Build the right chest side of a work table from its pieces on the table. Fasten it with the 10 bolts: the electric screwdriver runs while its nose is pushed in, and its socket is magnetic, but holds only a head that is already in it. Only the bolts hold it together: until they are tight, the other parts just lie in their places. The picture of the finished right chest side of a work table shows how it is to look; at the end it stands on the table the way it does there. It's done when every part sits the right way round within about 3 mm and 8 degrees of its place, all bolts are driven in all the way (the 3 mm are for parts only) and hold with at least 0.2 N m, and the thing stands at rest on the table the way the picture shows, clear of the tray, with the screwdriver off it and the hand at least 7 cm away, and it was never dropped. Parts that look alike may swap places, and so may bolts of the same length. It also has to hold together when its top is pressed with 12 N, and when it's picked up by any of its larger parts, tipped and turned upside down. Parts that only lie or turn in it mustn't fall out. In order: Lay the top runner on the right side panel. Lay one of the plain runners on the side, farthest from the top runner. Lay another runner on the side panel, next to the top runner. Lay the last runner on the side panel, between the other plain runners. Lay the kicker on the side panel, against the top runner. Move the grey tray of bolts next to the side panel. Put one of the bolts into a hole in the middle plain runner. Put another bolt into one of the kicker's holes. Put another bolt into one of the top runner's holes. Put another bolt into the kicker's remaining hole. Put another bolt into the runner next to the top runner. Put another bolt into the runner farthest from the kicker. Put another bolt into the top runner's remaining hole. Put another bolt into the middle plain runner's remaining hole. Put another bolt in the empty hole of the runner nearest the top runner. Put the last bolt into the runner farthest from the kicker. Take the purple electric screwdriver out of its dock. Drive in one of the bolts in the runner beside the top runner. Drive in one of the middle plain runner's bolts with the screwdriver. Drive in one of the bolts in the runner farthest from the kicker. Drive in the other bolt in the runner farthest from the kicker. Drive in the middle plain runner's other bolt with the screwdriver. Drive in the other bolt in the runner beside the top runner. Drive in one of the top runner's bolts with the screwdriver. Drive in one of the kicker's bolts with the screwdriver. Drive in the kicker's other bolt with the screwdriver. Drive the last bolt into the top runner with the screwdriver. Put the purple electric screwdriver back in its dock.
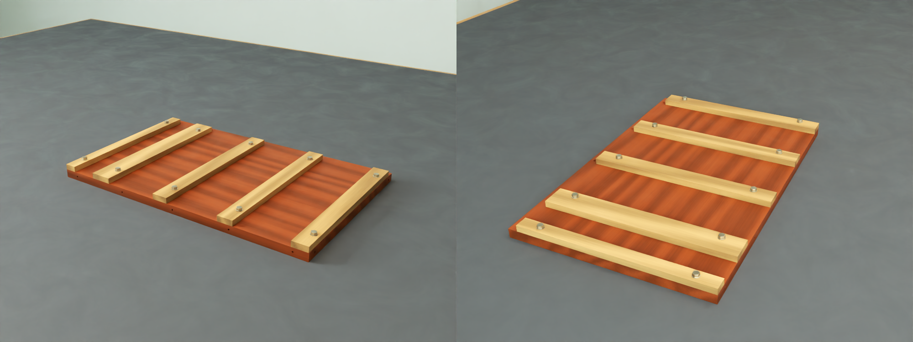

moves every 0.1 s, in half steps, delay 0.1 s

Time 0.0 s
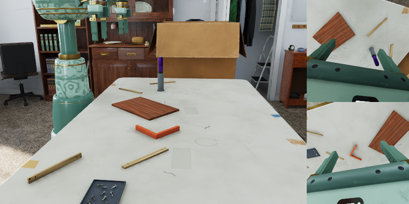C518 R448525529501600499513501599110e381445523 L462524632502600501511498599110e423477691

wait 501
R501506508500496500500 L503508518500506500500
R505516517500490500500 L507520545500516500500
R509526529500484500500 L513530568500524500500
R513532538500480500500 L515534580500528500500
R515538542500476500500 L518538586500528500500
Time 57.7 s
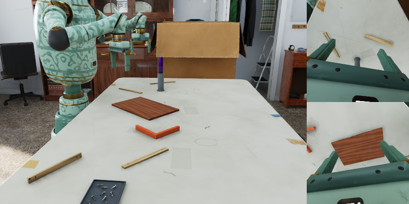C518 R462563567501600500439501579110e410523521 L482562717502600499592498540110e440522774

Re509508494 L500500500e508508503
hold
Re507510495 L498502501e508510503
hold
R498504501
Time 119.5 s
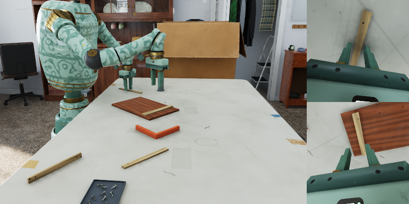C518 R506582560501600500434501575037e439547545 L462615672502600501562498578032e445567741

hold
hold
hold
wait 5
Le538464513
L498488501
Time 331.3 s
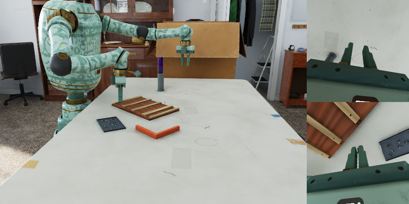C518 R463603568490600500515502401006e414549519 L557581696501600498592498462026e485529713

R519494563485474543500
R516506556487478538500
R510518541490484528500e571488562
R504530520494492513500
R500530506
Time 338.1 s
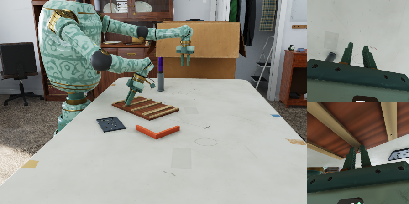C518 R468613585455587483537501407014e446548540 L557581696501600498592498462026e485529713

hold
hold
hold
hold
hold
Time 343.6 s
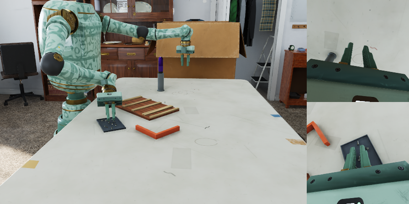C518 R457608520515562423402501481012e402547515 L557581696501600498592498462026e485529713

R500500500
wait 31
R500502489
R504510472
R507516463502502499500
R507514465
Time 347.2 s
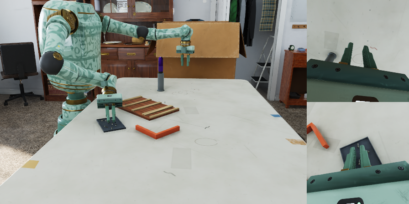C518 R457610516515562423402501482012e402546514 L557581696501600498592498462026e485529713

R505512474
R503510486499500498500
R500510496
R498508501
R498506501
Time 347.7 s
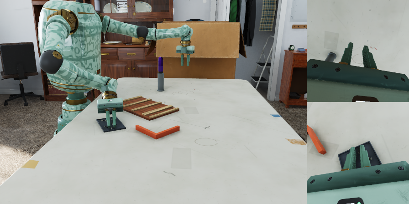C518 R458613512515562423402501482012e402545513 L557581696501600498592498462026e485529713

hold
R500500500500500500488
hold
hold
hold
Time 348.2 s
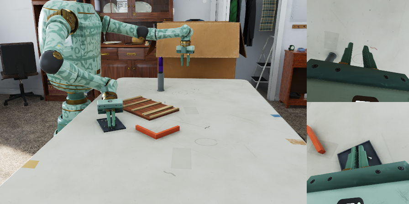C518 R458614512515562423402501482006e402545514 L557581696501600498592498462026e485529713

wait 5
Re474524511
hold
hold
R500500500
hold
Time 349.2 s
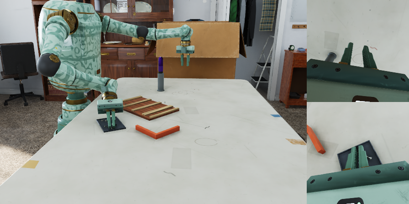C518 R458614512515562423402501482006e399548515 L557581696501600498592498462026e485529713

hold
hold
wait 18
R503480503503502501500
R507452508507504501500
R526442522518510501500
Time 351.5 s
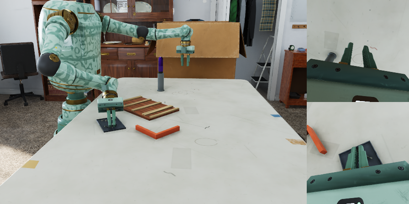C518 R459611512514563424401501483006e399548515 L557581696501600498592498462026e485529713

R546452540529518503500
R564470552538524504500
R573488559545526503500
R578496563548528500500
R580498569550528497500
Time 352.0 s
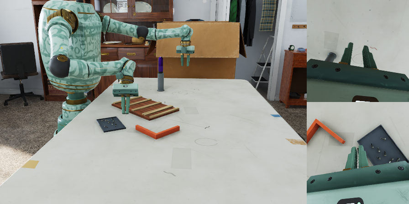C518 R474603524499585447400501503006e410550518 L557581696501600498592498462026e485529713

R581498571549528493500
R581498571548528491500
R582496570547528489500
R582494570546528486500
R582492570544528482500
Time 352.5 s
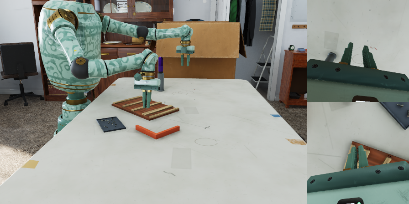C518 R496603542497599490405500530006e428554528 L557581696501600498592498462026e485529713

R582492570546528479500
R584494569545528477500
R585496567542528476500
R580502558538526476500
R572512549531524476500
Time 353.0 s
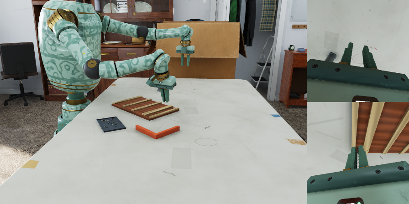C518 R520601561518594529416499554006e438557540 L557581696501600498592498462026e485529713

R547526531519516484500
R520538513507508491500
R505532502502504495500
R499516498
hold
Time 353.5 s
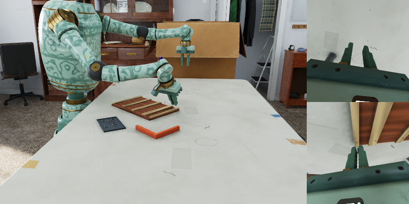C518 R528608567531587539422500562006e440561547 L557581696501600498592498462026e485529713

hold
hold
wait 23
R498500501
R499508498
R499516498
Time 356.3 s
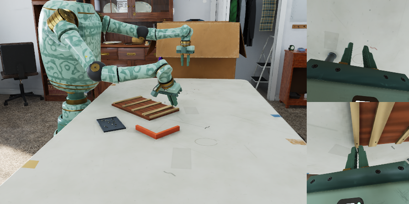C518 R528609567531587538422501562006e440561547 L557581696501600498592498462026e485529713

R500514500
R498508501
R498504501
R500504500
R500504500
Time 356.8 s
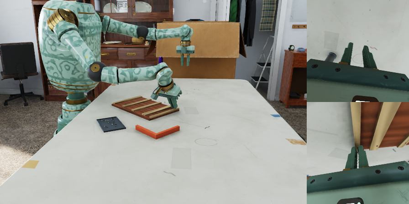C518 R528612567531587538422500562006e440562548 L557581696501600498592498462026e485529713

R500502500
hold
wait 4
R498500501500500500514
R498500501500500500508
hold
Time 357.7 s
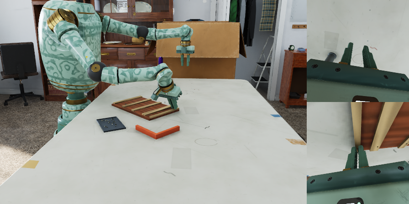C518 R528613567531587538422500562007e440562548 L557581696501600498592498462026e485529713

hold
hold
hold
hold
hold
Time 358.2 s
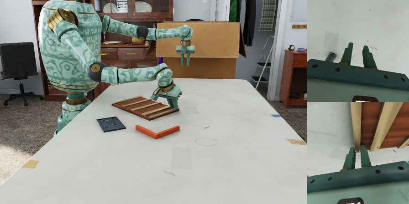C518 R528613567531587538422500562014e440562548 L557581696501600498592498462026e485529713

hold
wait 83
R492484497496498502500
R482462492493494505500
R463458483485490510500
R440470470474482517500
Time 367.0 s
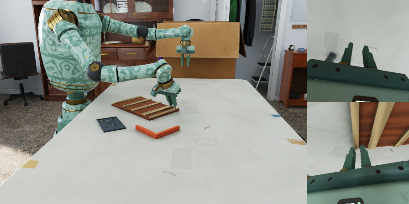C518 R526608565528589536420501560014e439561546 L557581696501600498592498462026e485529713

R424484462466478522500
R418496458460476525496
R417502456458474524500
R417502454456472520500
R416500452456472518500
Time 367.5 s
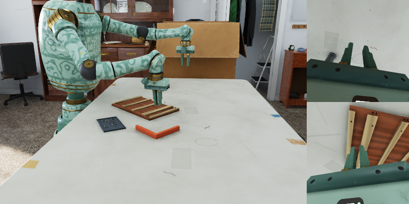C518 R505605555505600506409502541010e434557537 L557581696501600498592498462026e485529713

R418500451456474518500
R420498452455476516500
R421496454453474512500
R423496454453474511500
R422496452454474508500
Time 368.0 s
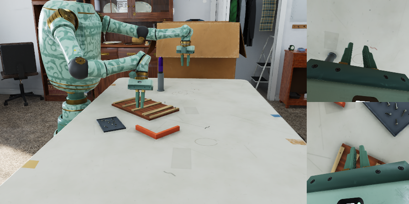C518 R484604543496593464401502517010e426554527 L557581696501600498592498462026e485529713

R423496454452474504500
R425496455451474502500e465482471
R431498457455476501500
R439504460461480499500
R456516471471486499500e475500491
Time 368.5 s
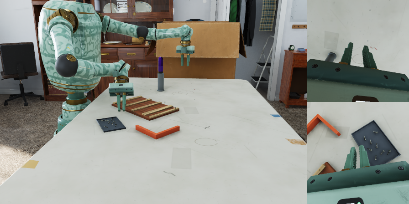C518 R465603532506570429400501493010e415550519 L557581696501600498592498462026e485529713

R477528486482492499500
R491526495
R496514500
hold
hold
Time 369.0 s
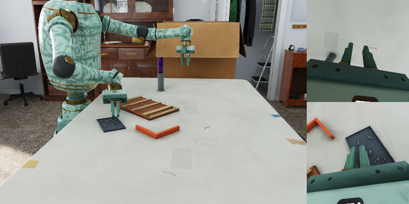C518 R460608529511562422401501487010e412551519 L557581696501600498592498462026e485529713

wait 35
R499500498
R502508484
R504516468500502500500
R504518462
R504514466
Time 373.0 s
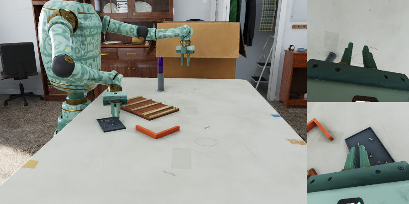C518 R461610525510562422401501488010e411550518 L557581696501600498592498462026e485529713

R502512480
R501510491
R500508496
R500506500
R498504501
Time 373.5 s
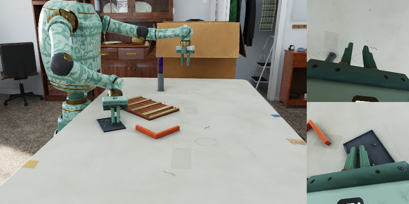C518 R461613520510562422401501488010e411548517 L557581696501600498592498462026e485529713

R498502501500502500490
hold
hold
hold
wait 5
Re470526510
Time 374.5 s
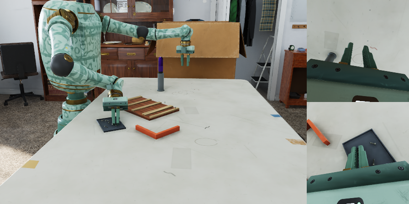C518 R461614520509562422401501489006e411549517 L557581696501600498592498462026e485529713

hold
hold
hold
hold
hold
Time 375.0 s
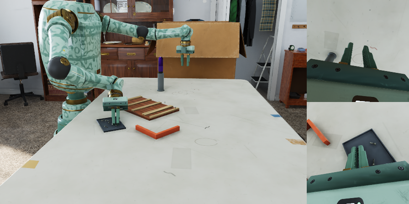C518 R461614520509562422401501489006e408552519 L557581696501600498592498462026e485529713

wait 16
R501494502
R504470505504500500500
R512448513509504501500
R527448528520512502500
R543462547533520502500
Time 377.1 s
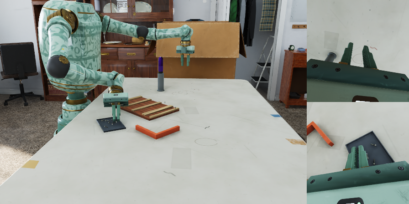C518 R463608521509565424401501490006e408550518 L557581696501600498592498462026e485529713

R555480562543524500500
R560494568548526500500
R563498570549526498500
R565498571549526493500
R567496570550526490500
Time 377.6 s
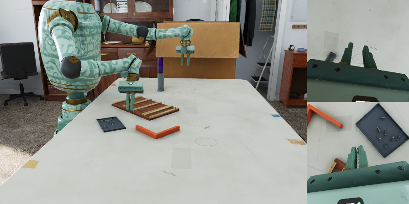C518 R477603537495589454401501513006e420552523 L557581696501600498592498462026e485529713

R569496569549526489500
R572496570548526485500
R574494569547526483500
R572492570546526479500
R572492570545526477500
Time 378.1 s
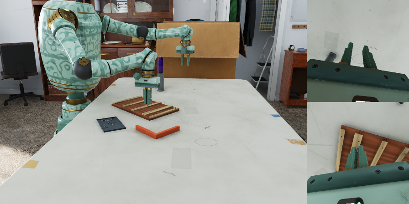C518 R497603556499600498407500537006e430556532 L557581696501600498592498462026e485529713

R573492568542526476500e509532539
R571496564540526475500
R563508554535524475500
R551518542526518479500
R529530523514510488500
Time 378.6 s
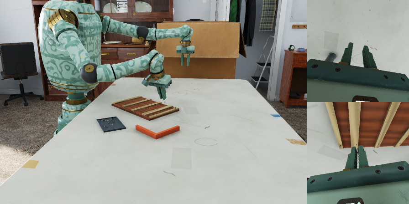C518 R516602573523591533418500558006e434563542 L557581696501600498592498462026e485529713

R509534507506504493500
R498524501501502497500
R497508499
hold
hold
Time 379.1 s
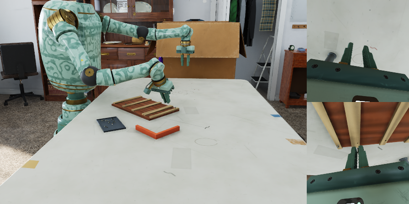C518 R520608577530587538421500562006e432566546 L557581696501600498592498462026e485529713

hold
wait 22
R498506501
R498514501
R498516501
R498512501
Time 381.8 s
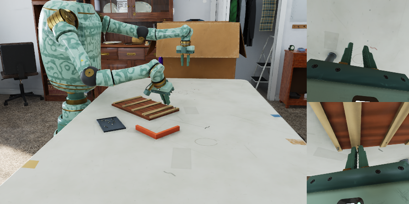C518 R520610576530587538421500562006e432567546 L557581696501600498592498462026e485529713

R500506500
R500504500
R500504500
R498504501
R498502501
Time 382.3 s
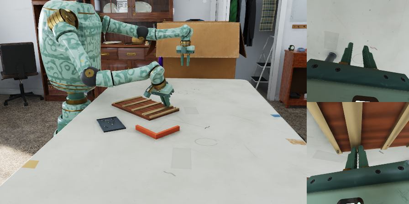C518 R520613576530587538421500562006e432567547 L557581696501600498592498462026e485529713

hold
hold
hold
Re501488487
hold
R500498500500500500514
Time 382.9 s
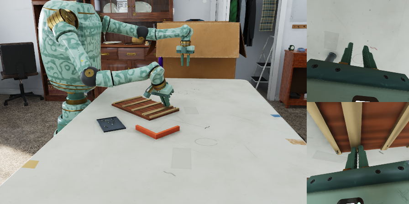C518 R520613577530587538421500562006e432566546 L557581696501600498592498462026e485529713

R498500501500500500508
hold
hold
hold
hold
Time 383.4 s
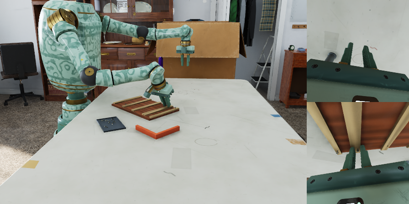C518 R520613577530587538421501562014e432566545 L557581696501600498592498462026e485529713

hold
hold
hold
Re501496493
hold
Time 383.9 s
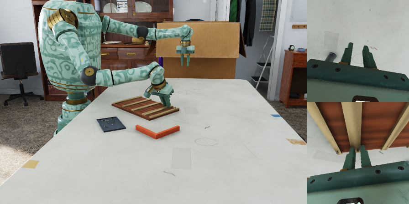C518 R520613577530587538421500562014e432566545 L557581696501600498592498462026e485529713

hold
hold
hold
hold
hold
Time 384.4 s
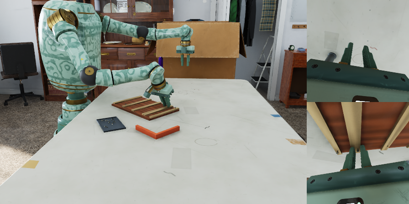C518 R520613577530587538421500562014e432565545 L557581696501600498592498462026e485529713

hold
hold
hold
hold
hold
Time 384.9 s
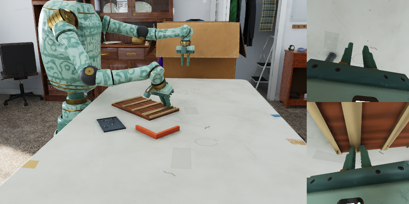C518 R520613577530587538421500562014e432565545 L557581696501600498592498462026e485529713

hold
hold
hold
hold
hold
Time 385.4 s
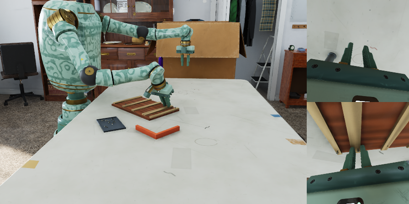C518 R520613577530587538421500562014e432565545 L557581696501600498592498462026e485529713

hold
hold
hold
hold
hold
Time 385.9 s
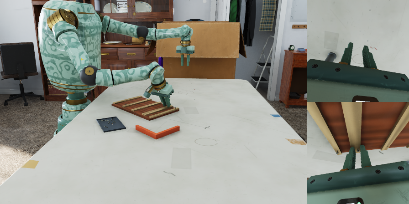C518 R520613577530587538421500562014e432565545 L557581696501600498592498462026e485529713

hold
hold
hold
hold
hold
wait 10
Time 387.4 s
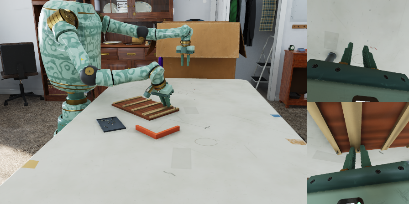C518 R520613577530587538421500562014e432565545 L557581696501600498592498462026e485529713

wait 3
R499496498
R490478496494498502500
R477460490488496507500
R455462479478492515500
R436476470469488524500
R422490463459486527500
